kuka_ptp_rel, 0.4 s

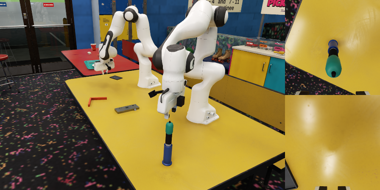R joints 14 11 -50 155 26 20 -159, 357 -625 90, 0 0 -100, 99 16 0, 14. L joints -43 -1 10 129 0 52 -93, 496 640 275, 0 0 -100, -87 -50 0, 60. Camera 1015 1327 711, -45 -81 -39, -88 48 1

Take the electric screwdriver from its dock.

R: PTP_REL {A1 -7.78, A2 -4.86, A3 -6.13, A4 4.39, A5 -10.41, A6 -1.87, A7 -16.21}
